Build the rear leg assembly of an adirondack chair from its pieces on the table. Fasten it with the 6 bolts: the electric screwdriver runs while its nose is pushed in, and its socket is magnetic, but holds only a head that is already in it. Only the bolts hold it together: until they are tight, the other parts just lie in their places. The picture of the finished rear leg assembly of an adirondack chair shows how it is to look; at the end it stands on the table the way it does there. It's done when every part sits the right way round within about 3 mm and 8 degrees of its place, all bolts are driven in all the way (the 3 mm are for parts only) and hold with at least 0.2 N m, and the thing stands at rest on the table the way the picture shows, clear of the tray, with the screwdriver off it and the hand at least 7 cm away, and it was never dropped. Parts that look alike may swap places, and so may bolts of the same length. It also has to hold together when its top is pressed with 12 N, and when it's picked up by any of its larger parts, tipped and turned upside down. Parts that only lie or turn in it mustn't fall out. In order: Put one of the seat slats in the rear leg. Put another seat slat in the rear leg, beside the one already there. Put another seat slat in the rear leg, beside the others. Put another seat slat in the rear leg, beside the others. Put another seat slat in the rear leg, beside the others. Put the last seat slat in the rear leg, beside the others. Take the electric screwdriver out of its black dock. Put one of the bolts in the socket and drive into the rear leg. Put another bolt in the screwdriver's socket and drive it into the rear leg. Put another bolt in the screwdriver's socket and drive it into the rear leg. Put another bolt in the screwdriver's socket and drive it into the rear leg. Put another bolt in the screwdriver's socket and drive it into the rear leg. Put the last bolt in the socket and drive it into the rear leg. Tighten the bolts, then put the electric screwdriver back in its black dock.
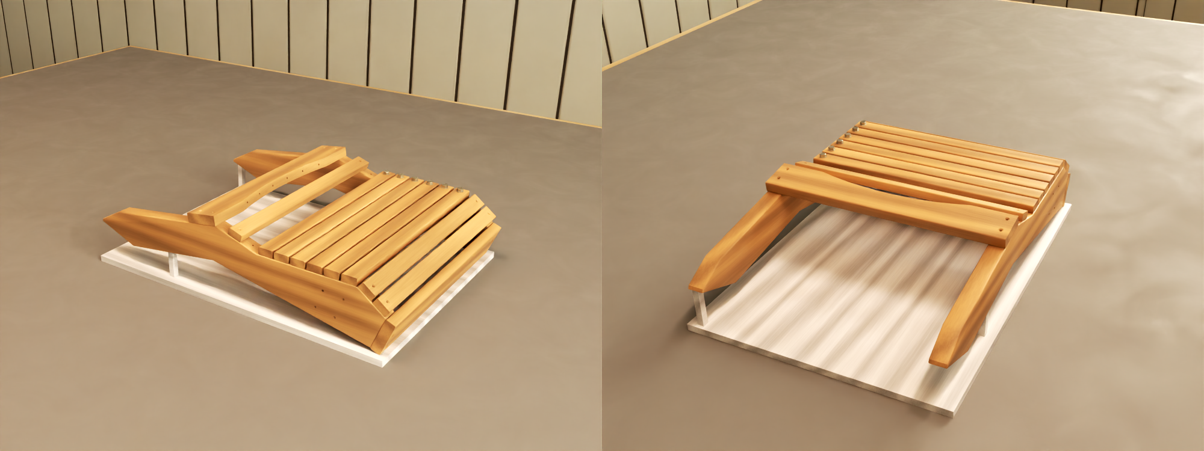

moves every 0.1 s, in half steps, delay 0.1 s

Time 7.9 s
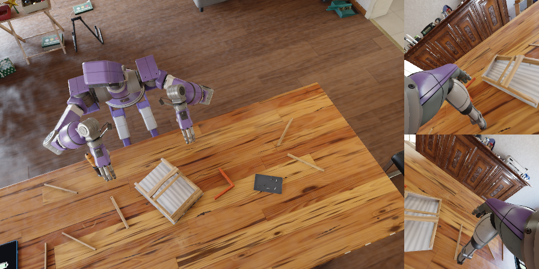C557 R369828413500600500534500406096t515488623i521606624m504606625r487607622e299822445 L453838464500600500466500594096t515512623i521394624m504394625r487393622e477844528

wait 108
R500492500e497488503 L500492500
R499478501e494470505 L500478500
R499462501e491452508 L500462503
R499452501e492442509 L499452501e496458498
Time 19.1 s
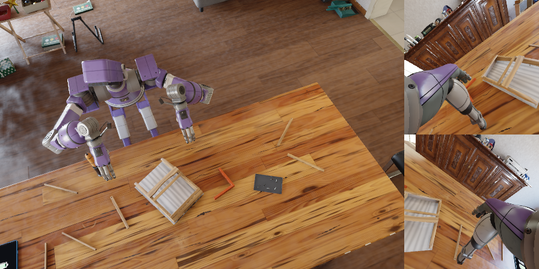C557 R369825414500600500534500406096t515488623i521606624m504606625r487607622e299819446 L453836464500600500466500594096t515512623i521394624m504394625r487393622e477842528

R500438500499500499500e494430511 L500438500499500499500e494446500
R500434500e495426512 L500434500e494440502
R500428500e495420512 L500430500e493432504
R501432501e497424511 L499434501e491436505
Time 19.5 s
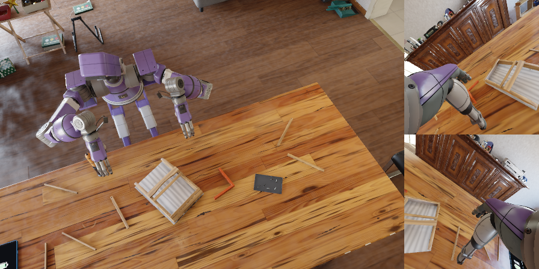C557 R369813414500600499534499406096t515488623i521606624m504606625r487607622e297805448 L453824464501600499466501594096t515512623i521394624m504394625r487393622e476831528

R501434501e497426511 L500434500e488438505
R500446500e495436510 L500446500e487448506
R500462497e495452507 L500462497e487462506
R500480497 L500478497e487478506
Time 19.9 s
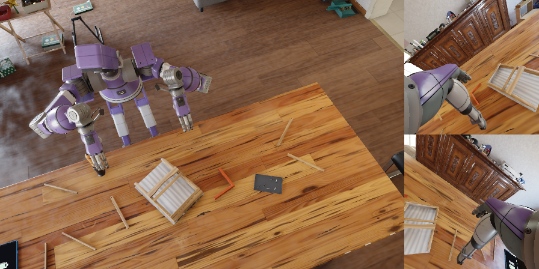C557 R369800414500600499534499406096t515488623i521606624m504606625r487607622e297790451 L453811464501600499466501594096t515512623i521394624m504394625r487393622e475818528

R500494497 L500494497501500501500
R500502497501500501500
R500506500
hold
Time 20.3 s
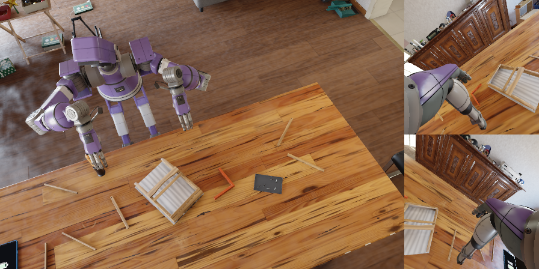C557 R369798413500600500534500406096t515488623i521606624m504606625r487607622e296786451 L453809464500600500466500594096t515512623i521394624m504394625r487393622e474816529

hold
hold
hold
Li499500500m500513500r500505501
Li496500500m500539491r500528499
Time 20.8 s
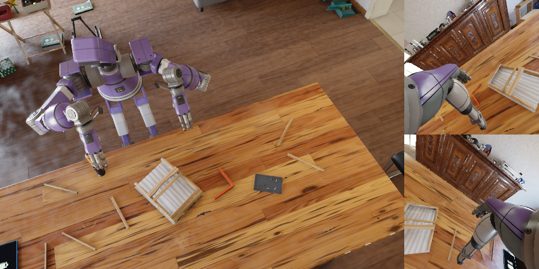C557 R369798413500600500534500406096t515488623i521606624m504606625r487607622e296786451 L453809464500600500466500594096t515512623i521394624m504394625r487393622e474816528

Li495500500m501557468r501560478
Li495500500m502548453r502560452
Lm502525459r504536447
Lr502509468
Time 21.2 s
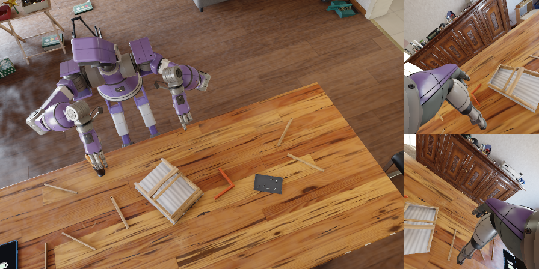C557 R369798413500600500534500406096t515488623i521606624m504606625r487607622e296786451 L453809464500600500466500594073t515512623i516395624m505454588r490457590e474816528

Lr500501490
Lm500500498r500500496
hold
Ri499500500m500495500r500499500
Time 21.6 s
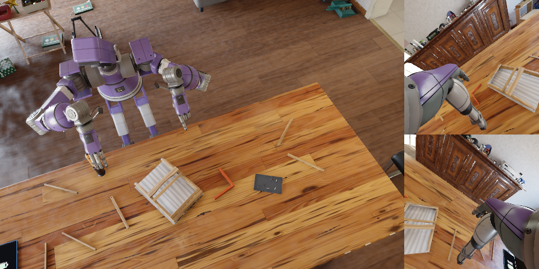C557 R369798413500600500534500406096t515488623i521606624m504606625r487607622e296786451 L453809464500600500466500594072t515512623i515395624m506457575r490460568e474816528

Ri497500500m500471496r500482501
Ri495500500m501446477r501452490
Ri495500500m502446460r502437461
Rm502467455r502454449
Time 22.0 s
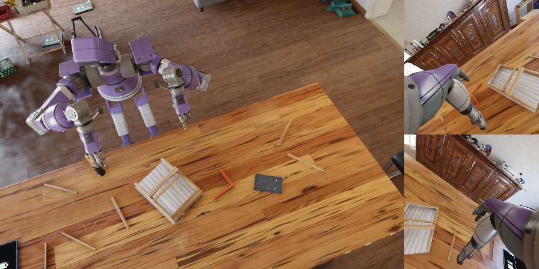C557 R369798414500600500534500406088t515488623i518606624m504577621r488586622e296786451 L453809464500600500466500594072t515512623i515395624m506457575r490460566e474816528

Rm501489470
Rm500499488r501497479
Rm500499496r500500492
Rr500500495
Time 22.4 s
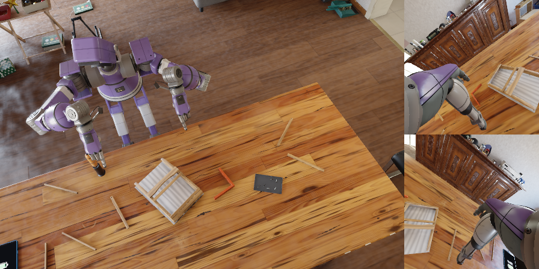C557 R369798414500600500534500406072t515488623i515605624m506544576r490540571e296786451 L453809464500600500466500594072t515512623i515395624m506457575r490460566e474816528

hold
R501502501501500499500
R504508504504500496500
R509512508508498491500
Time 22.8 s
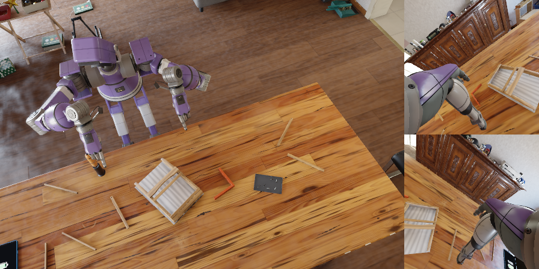C557 R369798414500600501534501406072t515488623i515605624m506543575r490540566e296786451 L453809464500600500466500594072t515512623i515395624m506457575r490460566e474816528

R513516512511496488500
R516520518516496485500
R519524521519496483500
R520526525524496479500
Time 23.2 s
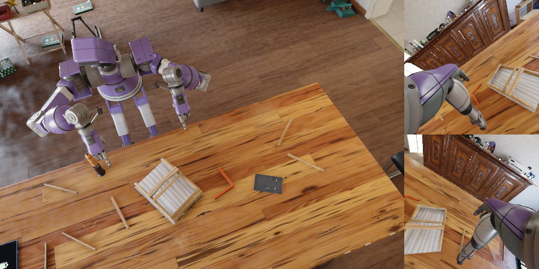C557 R373802418510599512537507407072t515488623i515605624m506543575r490540566e295790451 L453809464500600500466500594072t515512623i515395624m506457575r490460566e474816528

R522528531528496475500
R523528535533498471500e487548498
R523524541536498468500
R522520542540498467500
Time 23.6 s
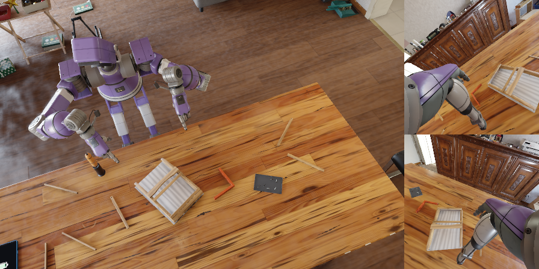C557 R379808426529590533541520411072t515488623i515605624m506543575r490540566e293799450 L453809464500600500466500594072t515512623i515395624m506457575r490460566e474816528

R517514544543500464500
R514508546549502462500e480564507
R510500547553504461500
R505492544558504459500
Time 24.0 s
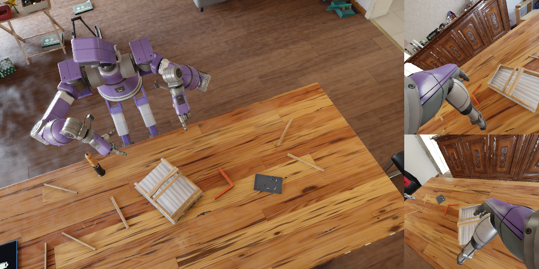C557 R382809435548568556547534419072t515488623i515605624m506543575r490540566e289808451 L453809464500600500466500594072t515512623i515395624m506457575r490460566e474816528

R495482539562506458500e473564521
R484476533566508460500
R476468527569508460500
R468462518573510459500e465566536
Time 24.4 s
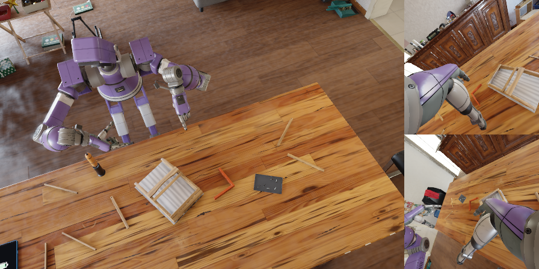C557 R381803444564522573556552435072t515488623i515605624m506543575r490540566e284821455 L453809464500600500466500594072t515512623i515395624m506457575r490460566e474815528

R457458509576510459500
R445458498579510462500
R434456489582510462500
R426458480582510462500e457550557
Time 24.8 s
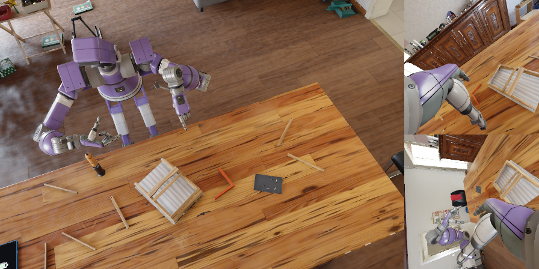C557 R372792444568465564568563462072t515488623i515605624m506543575r490540566e275833464 L453809464500600500466500594072t515512623i515395624m506457575r490460566e474816528

R417462470584510462500
R411468464584506465500
R405474459586504464500
R402482456586504464500
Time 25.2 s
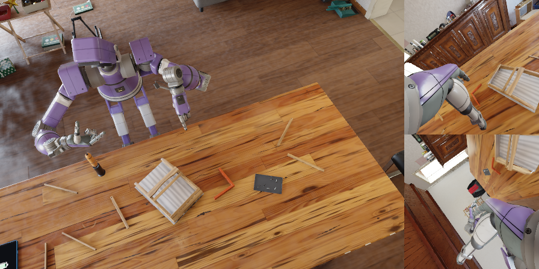C557 R354783437557421525582557495072t515488623i515605624m506543575r490540566e266842476 L453809464500600500466500594072t515512623i515395624m506457575r490460566e474816528

R403490455586502467500e452510569
R408498456584500468500
R409506455586498467500e452492567
R417516458583498467500
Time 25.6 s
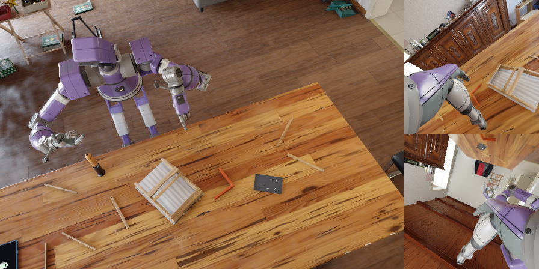C557 R332781424535413464593527524072t515488623i515605624m506543575r490540566e253843493 L453809464500600500466500594072t515512623i515395624m506457575r490460566e474816528

R426522462584496468500e458478558
R435528467581494468500e460470554
R448534471580492469500
R457542476580492469500e469464544
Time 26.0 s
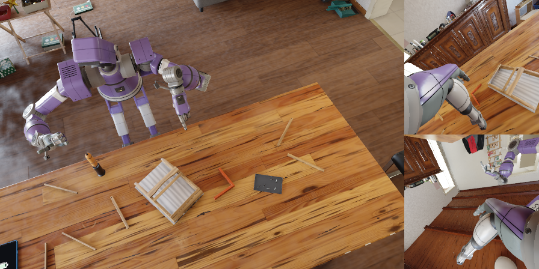C557 R317788415521442421594489533072t515488623i515605624m506543575r490540566e245838505 L453809464500600500466500594072t515512623i515395624m506457575r490460566e474816528

R468548483580492472500
R475556484581496474500e472454535
R475566484579502478500
R467584484583512485500
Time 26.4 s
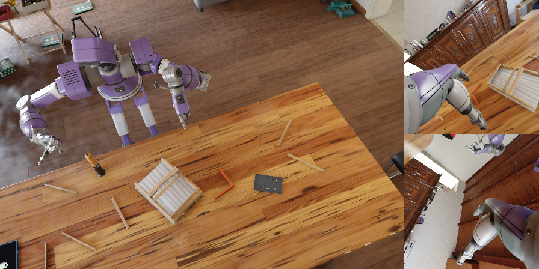C557 R311801410517491402588456519072t515488623i515605624m506543575r490540566e239828512 L453809464500600500466500594072t515512623i515395624m506457575r490460566e474816528

R450592486580522493500e486472529
R432590493575528500500
R422580505566530502500e495496531
R411570515561532502500
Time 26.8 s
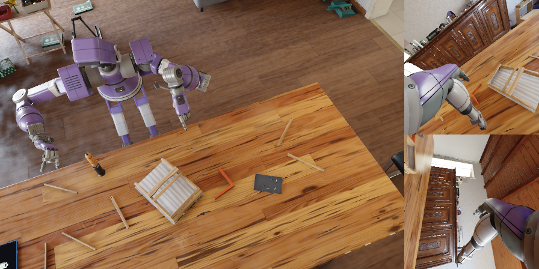C557 R301819409503537407587453484072t515488623i515605624m506543575r490540566e237824516 L453809464500600500466500594072t515512623i515395624m506457575r490460566e474816528

R411558526554532497500
R410550534553532493500e502514533
R413540543552532489500
R418532549546532486500
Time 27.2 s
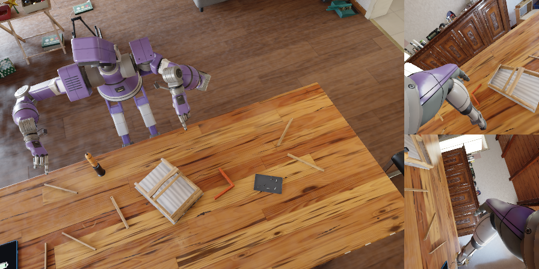C557 R282832415486570430578464449072t515488623i515605624m506543575r490540566e237825523 L453809464500600500466500594072t515512623i515395624m506457575r490460566e474815528

R424530557545534484500e504516529
R431524561542534481500
R438518560538532480500
R446514559534530481500e507512523
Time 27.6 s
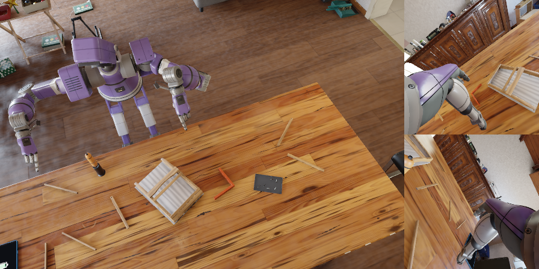C557 R266838428483589458559475423072t515488623i515605624m506543575r490540566e238828530 L453809464500600500466500594072t515512623i515395624m506457575r490460566e474816528

R454514560532528482500
R461510559529526482500
R467510553526524485500e506510516
R472508549522520486500
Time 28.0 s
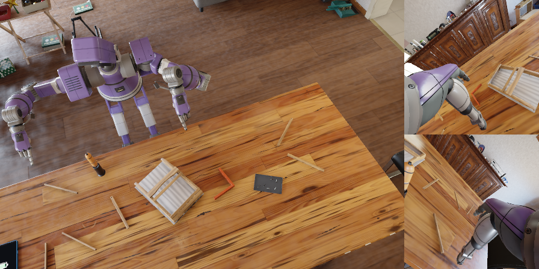C557 R258841441490598481540486409072t515488623i515605624m506543575r490540566e239831535 L453809464500600500466500594072t515512623i515395624m506457575r490460566e474815528

R478506544519518488500
R482504537518516490500e504506510
R487502530515512492500
R490502525510508494500
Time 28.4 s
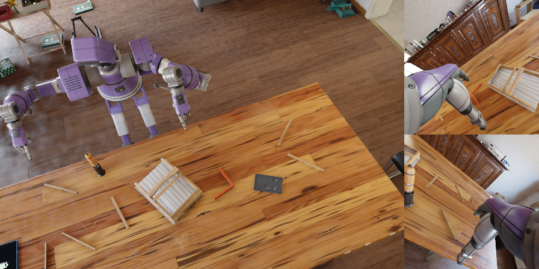C557 R253842451497600495528496404072t515488623i515605624m506543575r490540566e241833538 L453809464500600500466500594072t515512623i515395624m506457575r490460566e474815529

R493502519507506496500
R497502511506504498500
hold
hold
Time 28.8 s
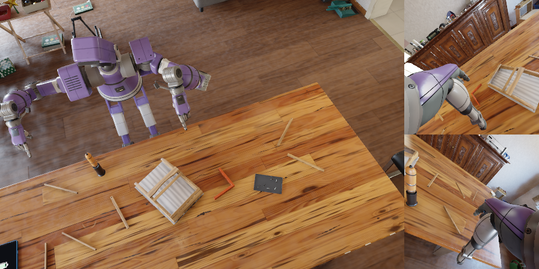C557 R252843454500600500524500403072t515488623i515605624m506543575r490540566e241833540 L453809464500600500466500594072t515512623i515395624m506457575r490460566e474815529

hold
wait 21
Rt500505502i500489502 Lt500495502i500510502
R499498499t500510501i500484500 Lt500490501i500516500
Rt500511501i500484497 Lt500489501i500516497
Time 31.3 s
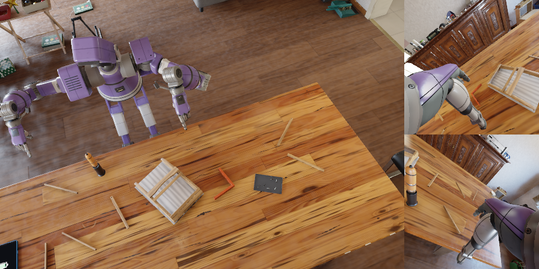C557 R252843454500600500524500403062t515492624i515596625m506543575r490540566e241833539 L453809464500600500466500594062t515508624i515404625m506457575r490460566e474815529

Rt500511500i500488490 Lt500489500i500512491
Rt500510496i501488484 Lt500490496i501511484
Rt500511489i501489486 Lt500489489i501511486
Rt500513483i501490492 Lt500487483i501510491
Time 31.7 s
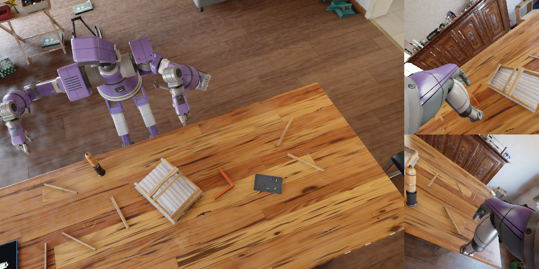C557 R252842454500600500524500403041t515505623i516580612m506543575r490540566e241833539 L453809464500600500466500594042t515495623i516420613m506457575r490460566e474815529

Rt500510486i501490498 Lt500490486i501510498
Rt501511491i501495500 Lt501489492i501505500
Rt501510497i500495500 L501504501t501490497i500505500
Rt501507499i500497500 L501508501500502503500t501490499i500504500
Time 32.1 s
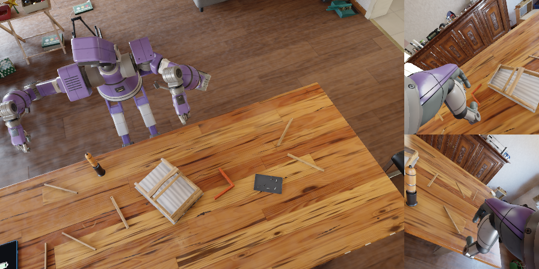C557 R252842454500600500524500403023t516519607i517570608m506543574r490540566e241833539 L453809464500600500466500594023t516481607i517430608m506457575r490460566e474815529

Rt500502500 L503512503500504506500t500500499i501503499m500500499r500500499e498518504
L503518503501504507500t500495497i501509496m500500497r500500497
Rt500502500i500499500 L504524504500506508500t501487495i503516492m500500497e498530510
Rt501504500 L507528507499506511500t502483494i503517492m500500497r500500497e498536515
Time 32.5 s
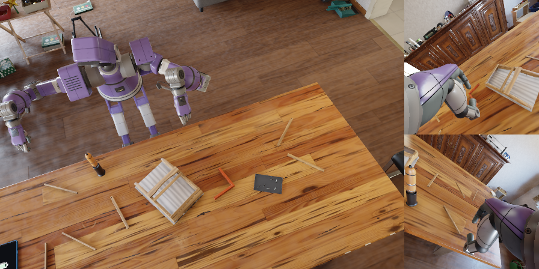C557 R252842454500600500524500403017t516523607i517567608m506543574r490540566e241833539 L453812465496600500468499595013t517475605i518436606m506457573r490460565e474818530

Rt500501499i500497499 L509534510501506513500t502487496i502510496m500500497r500500497e496542517
Rt501504498i501494497m500500497r500500497 L511536512499506514500t500508504i498487507m500500502r500500503e496544522
Rt501507497i502491496 L513540515499506514500t499511504i497485507m500500502e493548528
Ri501494497m500500497r500500497 L517544519496506514500t499511504m500501503e492550534
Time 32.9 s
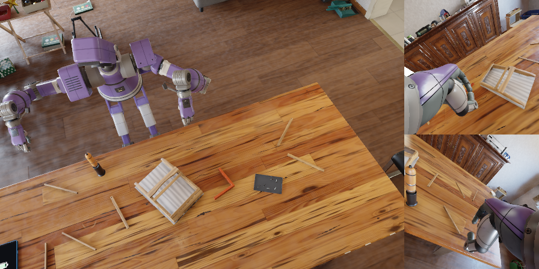C557 R252842454500600500524500403011t517527605i518563606m506543573r490540565e241833539 L455818467487599500473497596001t518465604i519442605m506457571r490460564e473827533

Rt500499501i499505502m500500502r500500502 L518548524498504515500m500500502e491554541
L522552531498502515500t500501501e490554546
L528548534496502514500
Rt500498501 L532554541496500514500e484550560
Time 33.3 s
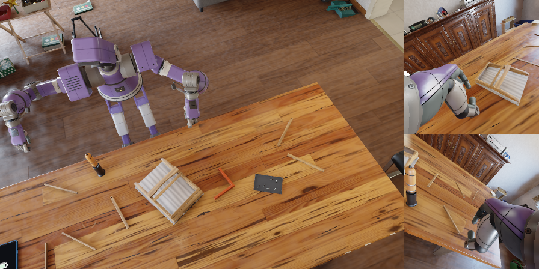C557 R252843454500600500524500403011t517529605i518566607m506543574r490540566e241833539 L459828472476597498476496597012t517473606i517433607m506457574r490460566e471837542

L534552547497498511500
L537550553498496510500
L540550560498494507500e481534575
L543546566497492505500e478528581
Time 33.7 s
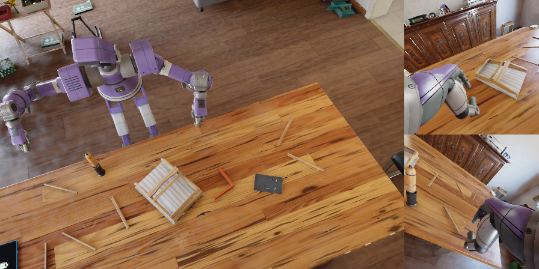C557 R252843454500600500524500403012t518528606i517567607m506543574r490540566e241833539 L466838482468595495475497597012t517472606i517433607m506457574r490460566e468847555

L543542572499490501500e477522585
L542536575499490499500e477512585
L544532579500490497500e477504585
L545526583502490493500e478496587
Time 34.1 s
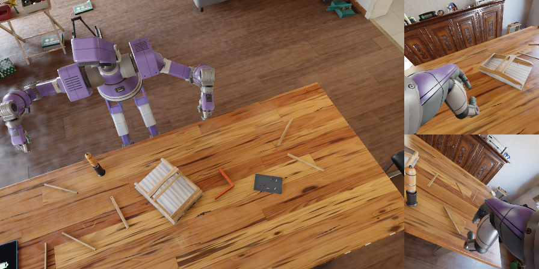C557 R252843454500600500524500403012t518528606i517567607m506543574r490540566e241833539 L474847497468594490468499595012t517472606i517433607m506457574r490460566e463852572

L541518582503490492500e477488582
L538512582503490489500e477482579
L536504580505492488500e479476575
L534500577506494486500e480472571
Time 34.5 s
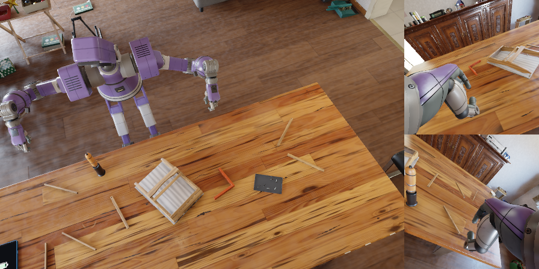C557 R252843454500600500524500403012t518528606i517567607m506543574r490540566e241833539 L484850516476596490461500592012t517472606i517433607m506457574r490460566e456850593

L531492574507494483500e481466565
L527488567507494483500e482466558
L523484559508496485500e484466552
L521482554508498485500e486464545
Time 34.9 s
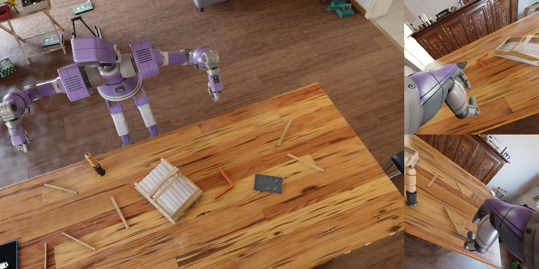C557 R252843454500600500524500403012t518528606i517567607m506543574r490540566e241833539 L489849528486599492457501590012t517472606i517433607m506457574r490460566e453845602

L517480546508498485500e488464538
L513482539508498488500e490468533
L512484532506500489500e491472526
L510484526505500490500
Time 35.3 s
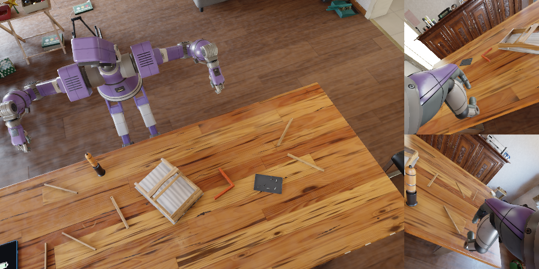C557 R252843454500600500524500403012t518528606i517567607m506543574r490540566e241833539 L493845538495600498456500590012t517472606i517433607m506457574r490460566e450838611

L507488517503500495500e495482515
L505492512502500496500
L502496506
L501498504501500499500
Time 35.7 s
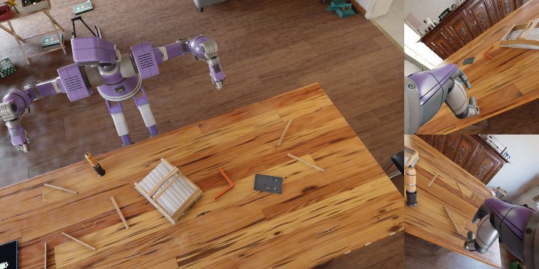C557 R252843454500600500524500403012t518528606i517567607m506543574r490540566e241833539 L495842541500600499457501590012t517472606i517433607m506457574r490460566e449834614

hold
L500500500
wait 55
L503504497499494499500
L509510495497486500500
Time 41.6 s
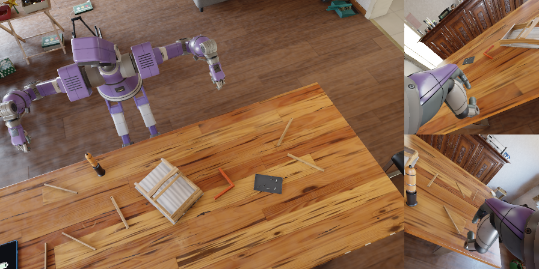C557 R252842454500600500524500403012t518528606i517567607m506543574r490540566e241833539 L495842541500600500457500590012t517472606i517433607m506457574r490460566e449834614

L515518492494478500500
L521522487492470500500
L522524486492464500500
L524524484492462500500
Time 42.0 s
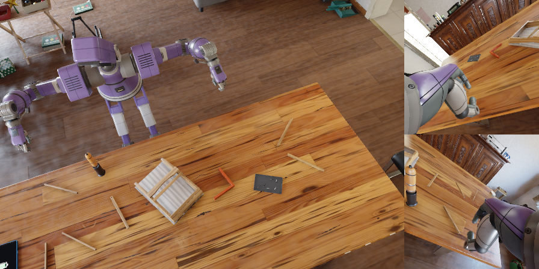C557 R252842454500600500524500403012t518528606i517567607m506543574r490540566e241833539 L498846539501600496441504581012t517472606i517433607m506457574r490460566e448836614

L524526484490464498500
L524528484490464498500e496508498
L523528487492462500500
L523526487493464498500
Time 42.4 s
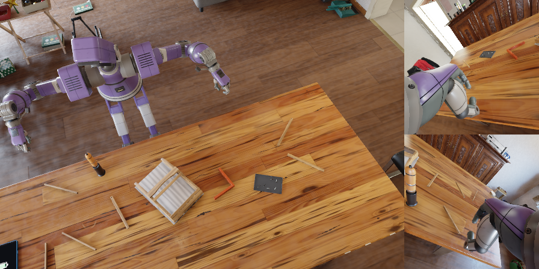C557 R252843454500600500524500403012t518528606i517567607m506543574r490540566e241833539 L503852536503599490422509562012t517472606i517433607m506457574r490460566e447838613

L524526484492464497500
L522528483490464498500
L524528484490462498500
L524526484492462500500
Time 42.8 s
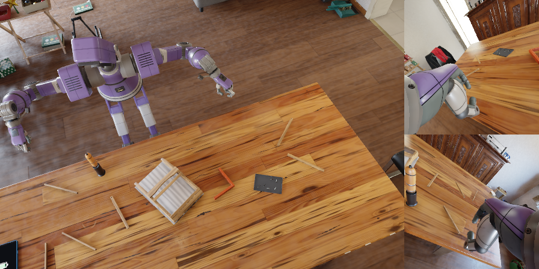C557 R252842454500600500524500403012t518528606i517567607m506543574r490540566e241833539 L508857532507599485409513540012t517472606i517433607m506457574r490460566e448841610

L524526484492464500500
L524526484492464500500
L522526486493464498500
L522526486493462498500
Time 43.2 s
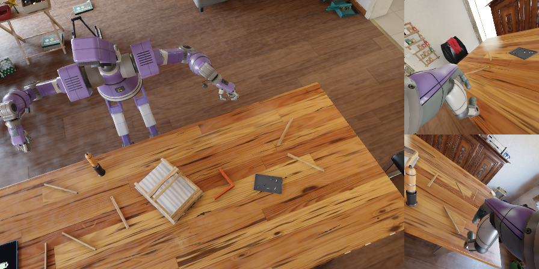C557 R252842454500600500524500403012t518528606i517567607m506543574r490540566e241833539 L513862530511598482402514517012t517472606i517433607m506457574r490460566e450844607

L522528486492464500500
L522528486490464498500e517510471
L521526484490464498500
L521526484492464500500
